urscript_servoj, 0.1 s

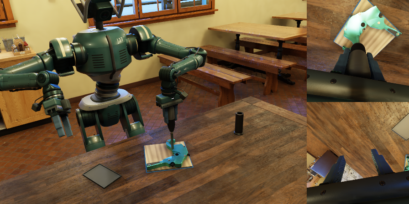R joints 66 77 -65 124 -118 70 -13, 476 -328 280, 57 1 -82, -72 47 -50, 58. L joints 75 34 -81 101 77 -92 65, 451 124 184, 0 1 -100, 0 -100 -1, 36. Torso joints 439. Base. Camera 1383 -445 740, -81 43 -39, 49 87 -7
servoj([1.1584, 1.3500, -1.1308, 2.1563, -2.0644, 1.2184, -0.2324]) # right
rq_move(120) # right
servoj([1.3013, 0.6012, -1.4215, 1.7583, 1.3521, -1.6082, 1.1399]) # left
rq_move(173) # left
set_torso([0.439])
set_base([0.000, 0.000, 0.0000])

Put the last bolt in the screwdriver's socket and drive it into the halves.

servoj([1.1596, 1.3470, -1.1307, 2.1536, -2.0632, 1.2213, -0.2338]) # right
servoj([1.2947, 0.6028, -1.4248, 1.7572, 1.3492, -1.6005, 1.1360]) # left
rq_move(254) # left
